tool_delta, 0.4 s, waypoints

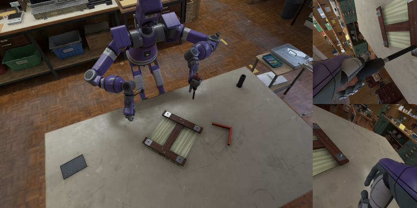R -208 1012 674, 5 100 -1, -19 0 -98, 4, tips 17 33 106, 18 61 108, 6 44 74, -10 40 66. L 232 804 733, 67 33 -66, 72 -10 69, 0, tips 65 -96 79, 21 -32 75, 6 -27 68, -11 -28 65. Base. Camera 1119, -4 79 61, 100 5 0

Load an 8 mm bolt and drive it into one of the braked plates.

R461502516496503551500t500499499i499500500m500500500r500500499 L500500499500501500500t500500501i500500495m499498493r500497494 B500500500
